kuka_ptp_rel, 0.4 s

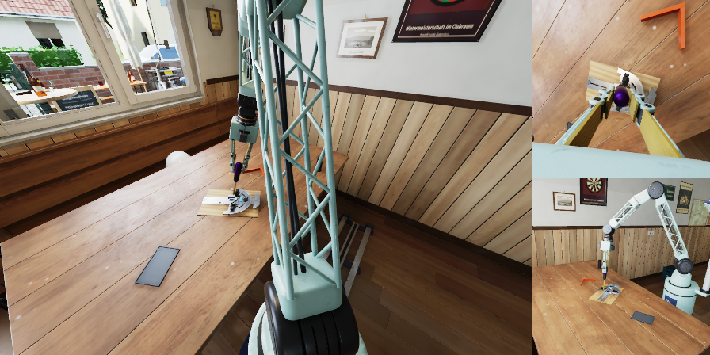R joints 44 25 113 19 42 -5, 565 -407 957, 17 15 -97, -78 -58 -23, 34. Torso joints 12. Base. Head -56 37. Camera 28 138 1456, 45 -67 -60, -83 -56 0

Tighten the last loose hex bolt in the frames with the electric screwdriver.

PTP_REL {A1 -0.09, A2 0.22, A3 0.02, A4 0.08, A5 -0.23, A6 -0.02}
GRIP(0.0)
